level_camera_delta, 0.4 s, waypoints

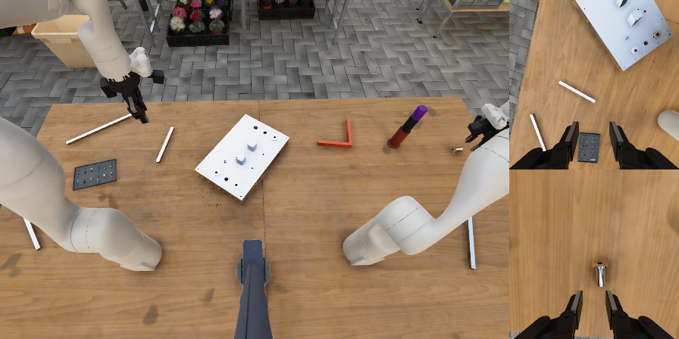R 798 739 526, 0 100 0, -11 0 99, 32. L -324 542 496, 0 100 0, 33 0 -94, 43. Camera 808, 0 87 49, 100 0 0

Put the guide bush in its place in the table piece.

R482543510500491500500
